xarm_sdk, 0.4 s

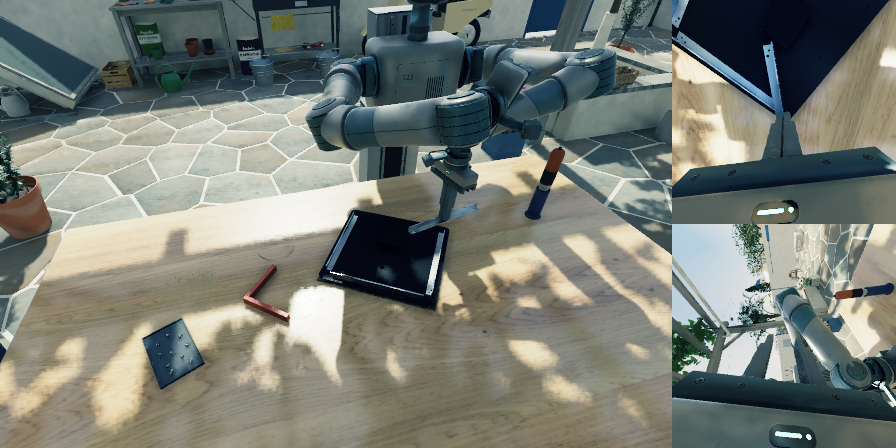R 619 -34 485, -56 83 -7, -18 -20 -96, 39. L 507 -72 83, 0 0 -100, -98 -20 0, 1. Base. Camera 1225 -558 743, -75 17 -64, 24 97 -3
right.set_servo_cartesian([618.9, -33.8, 485.3, -94.1, 15.5, 32.9])
right.set_gripper_position(259)
left.set_servo_cartesian([506.5, -72.1, 83.4, 179.9, -0.1, -78.5])
left.set_gripper_position(5)
base.move(0.0, 0.0, 0.0)

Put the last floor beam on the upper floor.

right.set_servo_cartesian([618.9, -34.0, 485.4, -94.1, 15.5, 32.9])
left.set_servo_cartesian([481.0, -126.7, 85.1, 180.2, -0.3, -98.6])
left.set_gripper_position(0)
